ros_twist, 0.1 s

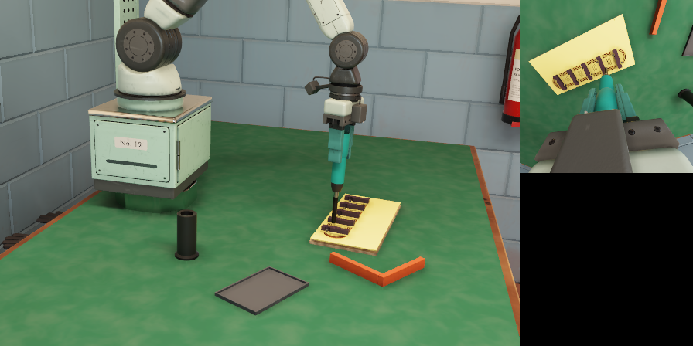R 443 -53 175, -1 -1 -100, -32 -95 1, 34. Camera 577 -1385 552, -21 93 -31, 97 24 4

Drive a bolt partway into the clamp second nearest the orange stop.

twist: {linear: {x: 0.000, y: 0.000, z: 0.000}, angular: {x: 0.00, y: 0.00, z: 0.00}}
gripper: {position: 0.000}
